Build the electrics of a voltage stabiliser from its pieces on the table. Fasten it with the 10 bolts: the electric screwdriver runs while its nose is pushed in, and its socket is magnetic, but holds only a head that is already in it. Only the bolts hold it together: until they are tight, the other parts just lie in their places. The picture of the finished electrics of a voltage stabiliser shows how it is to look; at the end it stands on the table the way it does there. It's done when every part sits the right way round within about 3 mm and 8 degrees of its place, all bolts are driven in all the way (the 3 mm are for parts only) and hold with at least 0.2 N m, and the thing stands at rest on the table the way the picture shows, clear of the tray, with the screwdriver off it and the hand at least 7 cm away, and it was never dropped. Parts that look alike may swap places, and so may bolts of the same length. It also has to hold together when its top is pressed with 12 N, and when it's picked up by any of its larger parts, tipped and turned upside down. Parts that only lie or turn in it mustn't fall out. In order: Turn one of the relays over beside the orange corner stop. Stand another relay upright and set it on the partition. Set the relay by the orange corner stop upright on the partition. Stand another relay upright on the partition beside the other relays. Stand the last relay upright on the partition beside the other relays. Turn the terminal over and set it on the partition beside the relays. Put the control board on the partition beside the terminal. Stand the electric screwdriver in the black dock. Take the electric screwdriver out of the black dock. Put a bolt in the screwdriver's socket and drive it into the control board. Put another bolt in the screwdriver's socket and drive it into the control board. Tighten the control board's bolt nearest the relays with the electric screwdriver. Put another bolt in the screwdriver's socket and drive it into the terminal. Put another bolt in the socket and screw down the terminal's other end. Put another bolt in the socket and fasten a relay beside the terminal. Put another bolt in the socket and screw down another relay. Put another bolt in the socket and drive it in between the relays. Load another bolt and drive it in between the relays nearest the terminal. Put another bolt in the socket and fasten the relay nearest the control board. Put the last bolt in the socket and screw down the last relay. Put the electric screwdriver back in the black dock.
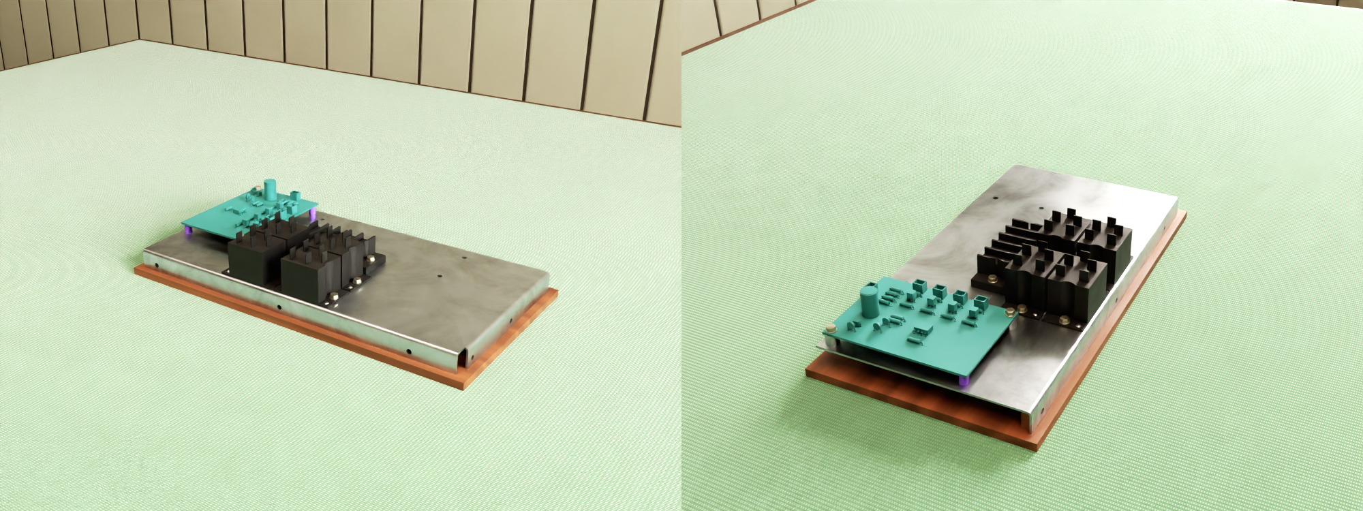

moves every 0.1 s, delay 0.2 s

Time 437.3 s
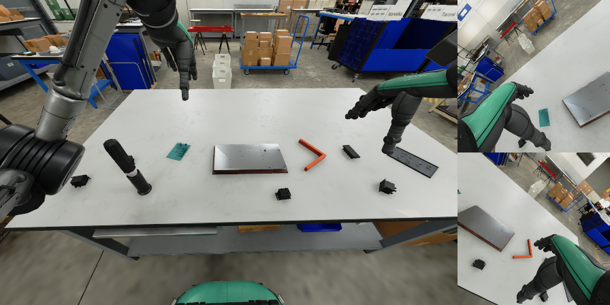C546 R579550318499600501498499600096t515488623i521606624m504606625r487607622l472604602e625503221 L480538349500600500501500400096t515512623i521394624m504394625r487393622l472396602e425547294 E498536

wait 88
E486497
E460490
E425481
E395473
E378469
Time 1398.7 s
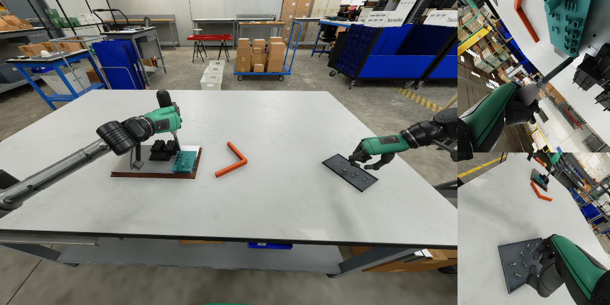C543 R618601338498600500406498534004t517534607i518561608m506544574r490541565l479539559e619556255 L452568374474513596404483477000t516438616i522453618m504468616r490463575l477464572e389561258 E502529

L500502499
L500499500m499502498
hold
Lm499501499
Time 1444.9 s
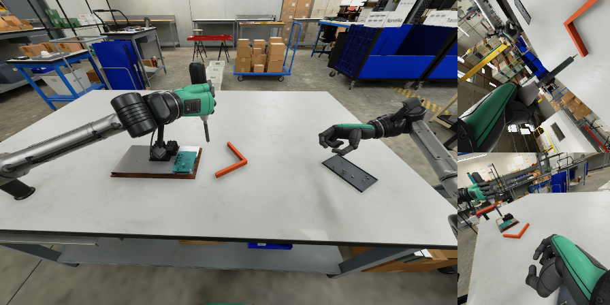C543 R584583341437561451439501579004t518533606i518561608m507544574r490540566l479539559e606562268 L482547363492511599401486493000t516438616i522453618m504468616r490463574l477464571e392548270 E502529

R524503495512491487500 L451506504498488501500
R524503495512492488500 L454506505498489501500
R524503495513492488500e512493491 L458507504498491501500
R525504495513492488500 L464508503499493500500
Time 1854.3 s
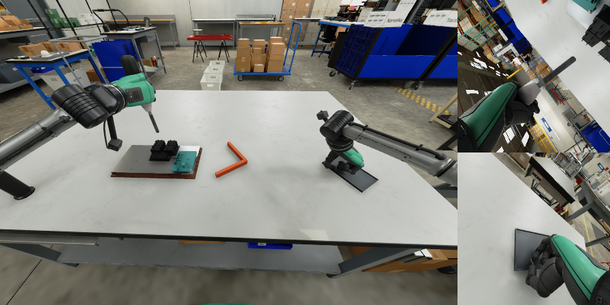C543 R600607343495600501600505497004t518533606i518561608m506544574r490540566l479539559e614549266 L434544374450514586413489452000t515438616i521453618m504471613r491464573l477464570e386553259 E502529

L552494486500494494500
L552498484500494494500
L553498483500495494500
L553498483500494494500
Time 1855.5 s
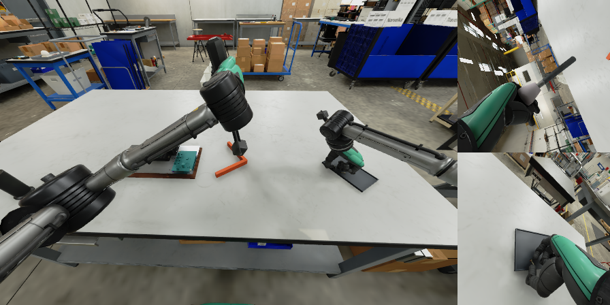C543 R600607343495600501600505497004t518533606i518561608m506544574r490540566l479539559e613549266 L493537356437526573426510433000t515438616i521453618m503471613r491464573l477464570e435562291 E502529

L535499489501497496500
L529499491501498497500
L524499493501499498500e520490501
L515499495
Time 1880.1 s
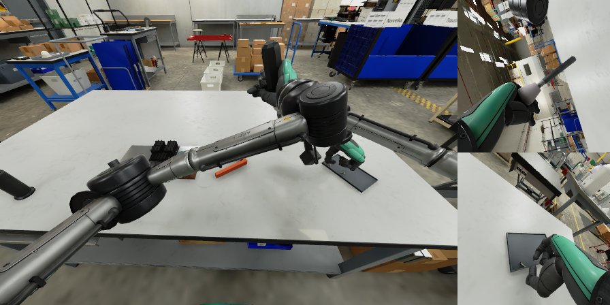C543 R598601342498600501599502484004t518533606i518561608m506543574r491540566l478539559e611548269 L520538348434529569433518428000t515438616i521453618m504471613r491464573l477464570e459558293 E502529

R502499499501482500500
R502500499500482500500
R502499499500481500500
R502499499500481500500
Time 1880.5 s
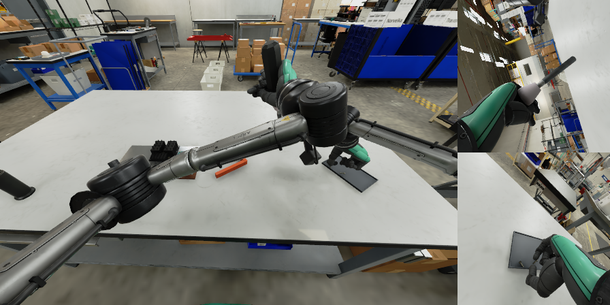C543 R599601342498600501599502511004t518533606i518561608m506543574r491540566l478539559e616546264 L520538348434529569433518428000t515438616i521453618m504471613r491464573l477464570e459558293 E502529

R502499498500482500500
R502499498500482500500
R502499498500482501500
R502500498500481501500
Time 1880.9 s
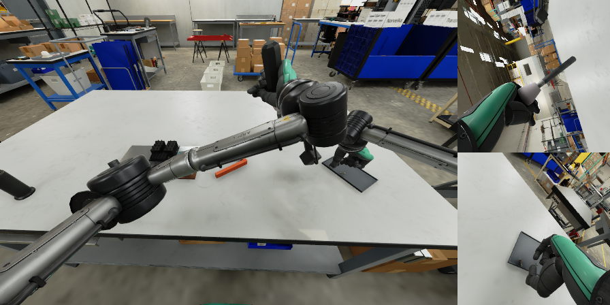C543 R600601342498600500593502537004t518533606i518561608m506543574r491540566l478539559e620545258 L520538348434529569433518428000t515438616i521453618m504471613r491464573l477464570e459558293 E502529

R502500499501481500500
R502499499501482500500
R502499498500482500500
R503499498500482500500
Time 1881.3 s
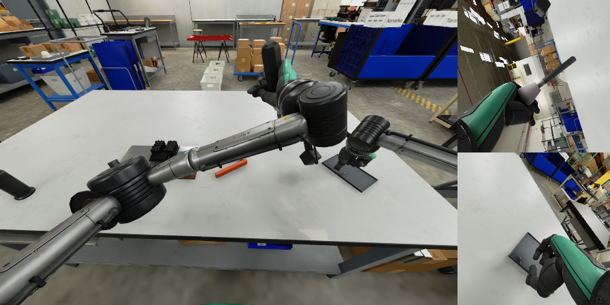C543 R601601341498600499579502561004t518533606i518561608m506543574r491540566l478539559e624543251 L520538348434529569433518428000t515438616i521453618m504471613r491464573l477464570e459558293 E502529

R502499499501481500500
R502499499501481501500
R503500499500482501500
R503500498500482500500
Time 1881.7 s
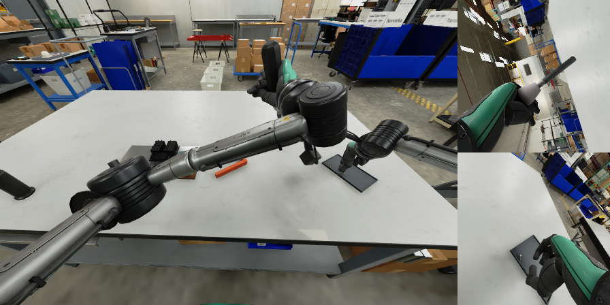C543 R601601340499600499563502578004t518533606i518561608m506543574r491540566l478539559e627542245 L520538348434529569433518428000t515438616i521453618m504471613r491464573l477464570e459558293 E502529

R503500498500482500500
R503499498500482500500
R503499498500481501500
R504500498500482500500
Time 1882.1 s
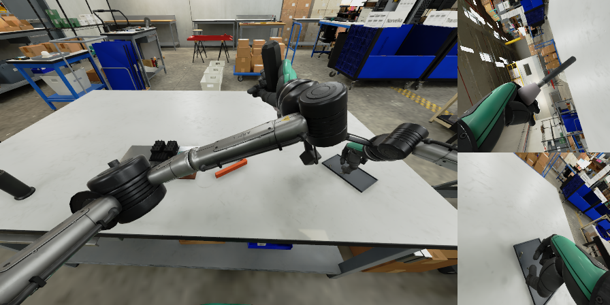C543 R603601340499600498537502593004t518533606i518561608m506543574r491540566l478539559e629540240 L520538348434529569433518428000t515438616i521453618m504471613r491464573l477464570e459558293 E502529

R506500497501487500500
R509499496501493500500
R507499496
hold
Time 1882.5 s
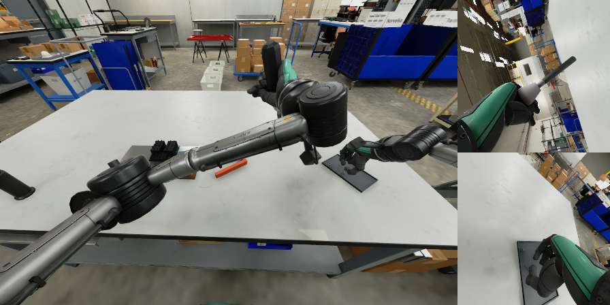C543 R604602339500600498514502599004t518533606i518561608m506543574r491540566l478539559e629539236 L520538348434529569433518428000t515438616i521453618m504471613r491464573l477464570e459558293 E502529

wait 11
Lm499502498
hold
hold
hold
hold
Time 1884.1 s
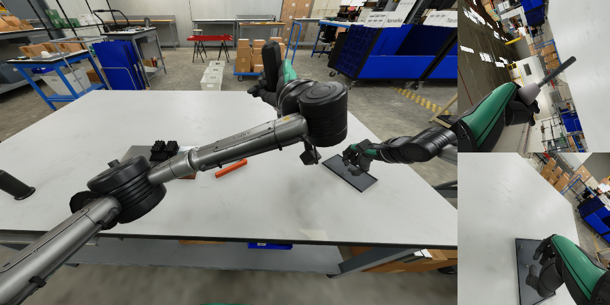C543 R606602338499600498511502599004t518533606i518561608m506543574r491540566l478539559e630539235 L520538348434529569433518428000t515438616i521453618m503471613r491464573l477464570e459558293 E502529

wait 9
Lt511487492m500502499
hold
hold
Lm499502498
hold
hold
hold
R500500499500499500500t500499500i500501500
R498503499501494500500
R497507499502488500500
R496509499502484500500
R496510499503484500500
R497510500502489501500
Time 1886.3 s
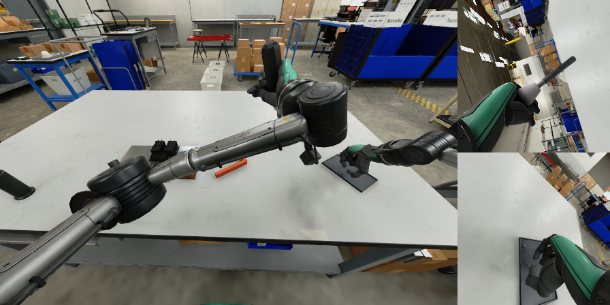C543 R605604338500600500499500600005t517532606i518562608m506543574r491540566l478539559e630539234 L520538348434529569433518428000t515438616i521453618m503471613r491464573l477464570e459558293 E502529

R498509500
R499505500
hold
hold
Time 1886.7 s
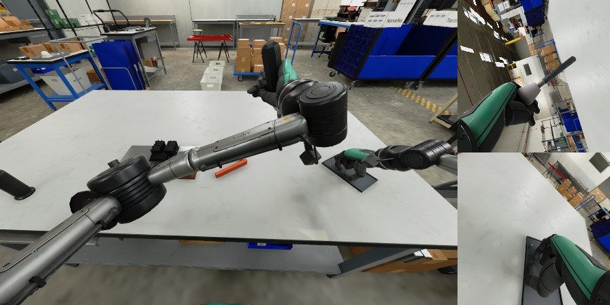C543 R604608338499600501486499599005t517532606i518562608m506543574r491540566l478539559e630539234 L520538348434529569433518428000t515438616i521453618m503471613r491464573l477464570e459558293 E502529

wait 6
R500500499
R500501499
hold
R500501500t500502500i500498500
Rt500504500i500495500
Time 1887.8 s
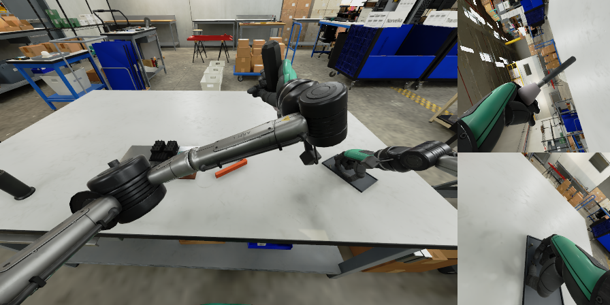C543 R604608338499600501486498599005t517532606i518562608m506543574r491540566l478539559e630540234 L520538348434529569433518428000t515438616i521453618m503471613r491464573l477464570e459558293 E502529

hold
Rt500503500i500496500
Ri500496500
Ri501496500
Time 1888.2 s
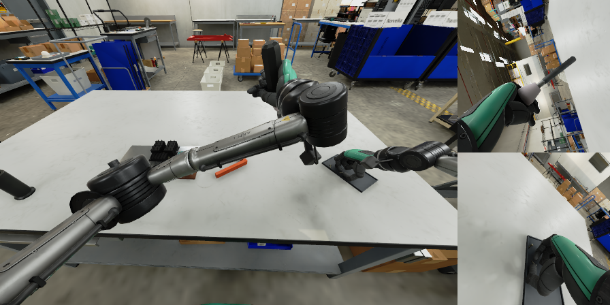C543 R604608338499600502486498599000t518535606i518558607m506543574r491540566l478539559e630540234 L520538348434529569433518428000t515438616i521453618m503471613r491464573l477464570e459558293 E502529

Rt500502500i501496500
Rt500503500i500496500
Rt500503500
R500501499t500501500i500501501
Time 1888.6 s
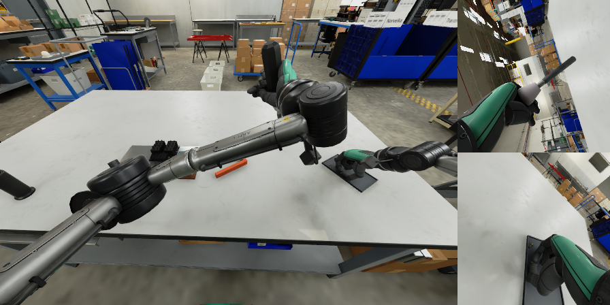C543 R604608338499600502486498599000t518537606i519554607m506543574r491540566l478539559e630540234 L520538348434529569433518428000t515438616i521453618m503471613r491464573l477464570e459558293 E502529

Rt500501499i500499499m500501500r500500499
Rm500500498r500500497l501501498
Rt500501499i500498499m500500497
Rm500500497r500500497l501500497
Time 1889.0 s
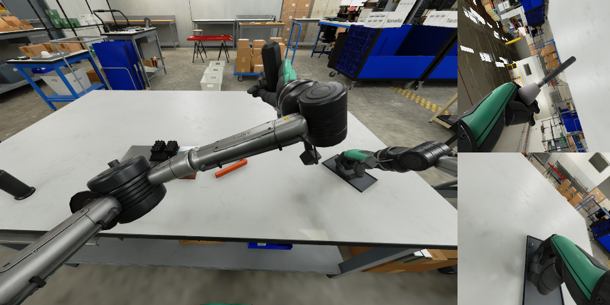C543 R604608338499600502486498599000t517539606i519553607m506543574r491540566l478539559e630540234 L520538348434529569433518428000t515438616i521453618m503471613r491464573l477464570e459558293 E502529

Rm500500497l500500498
Rm500500497r499501498
Rl500501499
Rr500501498l500501499e500508498
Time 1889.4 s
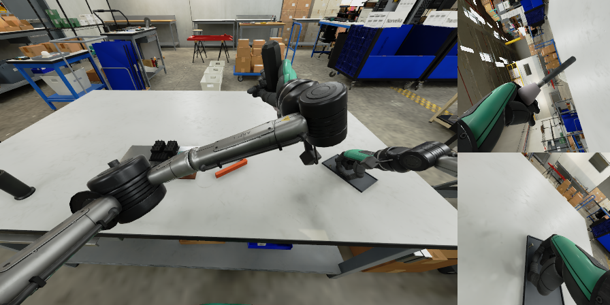C543 R604609338499600502486498599000t517539606i519552607m506543570r491540562l479539556e630540234 L520538348434529569433518428000t515438616i521453618m503471613r491464573l477464570e459558293 E502529

Le499498502
Rm500501499
Ri500498500
R500499499
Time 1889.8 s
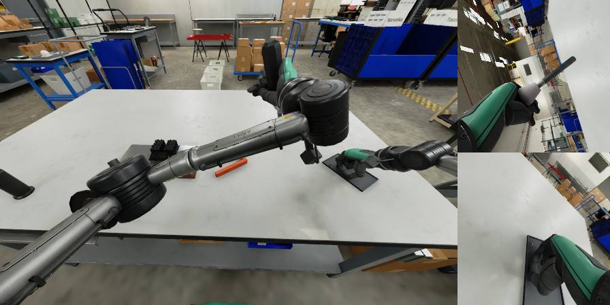C543 R604608338499600502486498599000t517539605i519552607m506543568r490541560l479540555e630541234 L520537347434529569433518428000t515438616i521453618m503471613r491464573l477464570e459558293 E502529

R500497499m500500501r500500501
R500495500i500499500
R499493500l500499501
R499494499t500501500m500500501r499500501
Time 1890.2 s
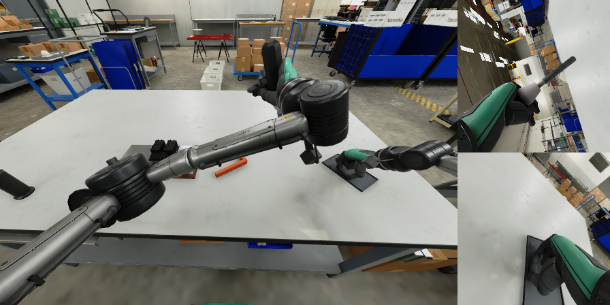C543 R604608338499600501486498599000t517539606i519552607m506544567r490541560l479540555e630541234 L520537348434529569433518428000t515438616i521453618m503471613r491464573l477464570e458557293 E502529

hold
Rm500500502
Ri500498499r500500501l501500501
hold
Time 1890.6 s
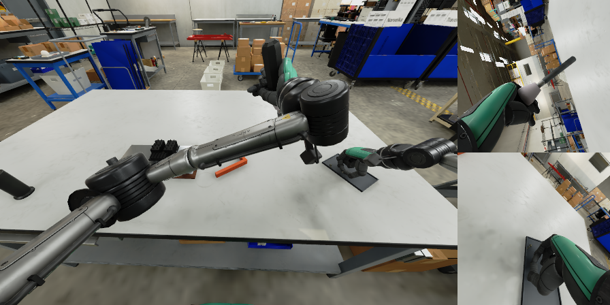C543 R604606338499600501487498599000t517539606i519552608m507544569r490541561l478540556e630540233 L520537348434529569433518428000t515438616i521453618m503471613r491464573l477464570e458557293 E502529

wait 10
R500499500500501500500
R500498500500507500500
R499497500500514499500
R499497499500518499500
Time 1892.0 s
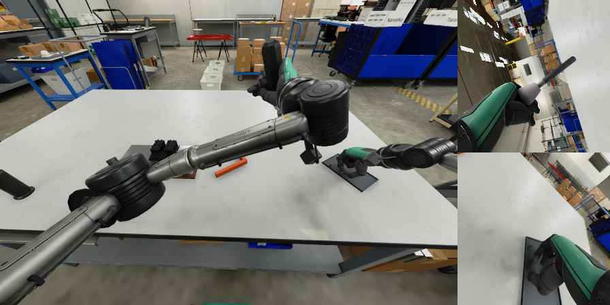C543 R604606338499600501488499599000t517539606i519552608m507544570r490541562l479540557e630540233 L520537348434529569433518428000t515438616i521453618m503471613r491464573l477464570e458557293 E502529

R500497499500519500500
R501497500500519500500
R501497500500518500500
R501497500501518499500
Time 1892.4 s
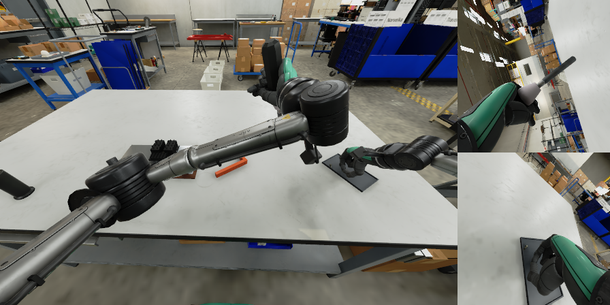C543 R604605338499600502514499599000t517539606i519552608m507544570r490541562l479540557e630541234 L520537348434529569433518428000t515438616i521453618m503471613r491464573l477464570e458557293 E502529

R501498500501519499500
R501498500500519500500
R502498499500518500500
R502499499500518500500
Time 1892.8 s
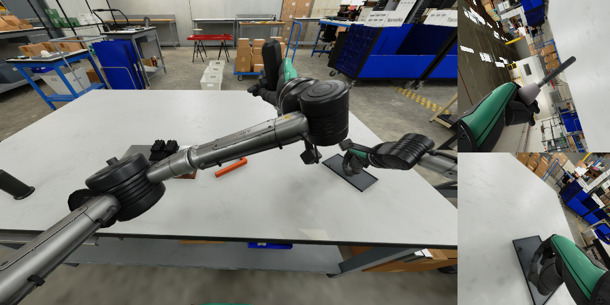C543 R605604338501600503540497592000t517539606i519552608m507544570r490541562l479540557e629542236 L520537348434529569433518428000t515438616i521453618m503471613r491464573l477464570e458557293 E502529

R502500499500518500500
R502500500499518500500
R503499500499519499500
R502500500500519499500
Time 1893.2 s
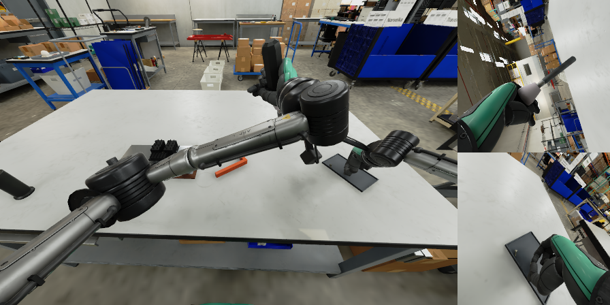C543 R606604338500600503560498580000t517539606i519552608m507544570r490541562l479540557e628545240 L520537348434529569433518428000t515438616i521453618m503471613r491464573l477464570e458557293 E502529

R501500499500518500500
R501501499500518500500
R501501499500518500500
R501501500500518499500
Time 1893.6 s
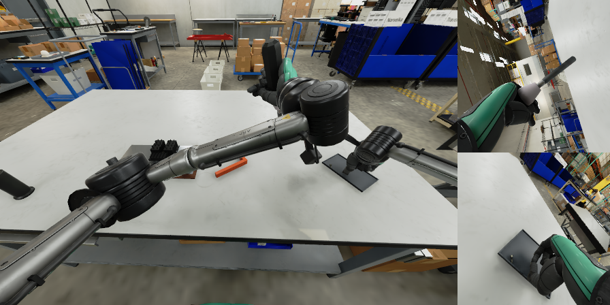C543 R607604338501600502581498558000t517539606i519552608m507544570r490541562l479540557e626548245 L520537348434529569433518428000t515438616i521453618m503471613r491464573l477464570e458557293 E502529

R501501500500519499500
R500502499499519500500
R500503499499517500500
R500505500500511500500
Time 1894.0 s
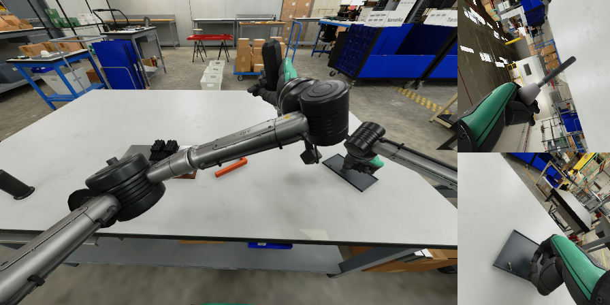C543 R608605338502600502594497534000t517539606i519552608m507544570r490541562l479540557e622552251 L520537348434529569433518428000t515438616i521453618m503471613r491464573l477464570e458557293 E502529

R500507500i500499499
R500505499500501500500t500500501
Rt500499500i500501500
Rt500498500
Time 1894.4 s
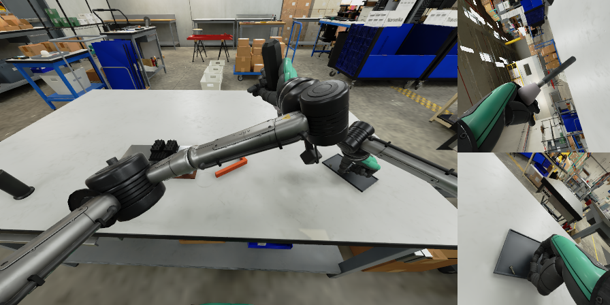C543 R608608338502600501598498521000t517539606i519552608m507544570r490541562l479540557e620555255 L520537348434529569433518428000t515438616i521453618m503471613r491464573l477464570e458557293 E502529

Rt500497500i500502500
Rt500495500i499507500m500500501r500500501l500500501
Rt500497500m500500502r500500502l500500502
Rm500500502
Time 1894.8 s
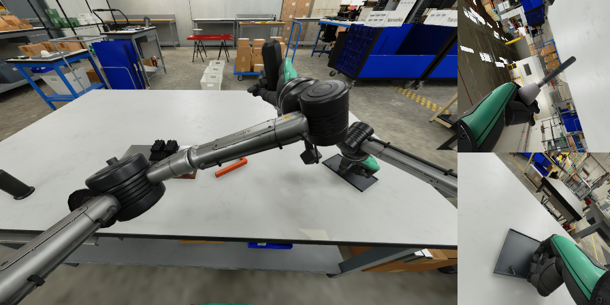C543 R608608338502600501598498521000t517537606i519554608m507544570r490541562l479540557e619555255 L520537348434529569433518428000t515438616i521453618m503471613r491464573l477464570e458557293 E502529

R500499500m500500502r500500502
R500497500m500500502l500500501
R500494500
R500491499r500499501
